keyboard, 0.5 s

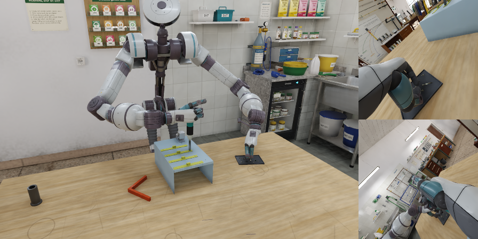R 98 408 1176, 62 3 79, 79 2 -62, 0, tips 86 117 98, 32 55 88, 7 54 89. L 396 735 1240, -3 100 -5, 30 6 95, 0, tips 24 -45 133, 27 -71 136, 8 -54 93. Base. Camera 752, 0 37 93, 100 1 0

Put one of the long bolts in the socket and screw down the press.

-
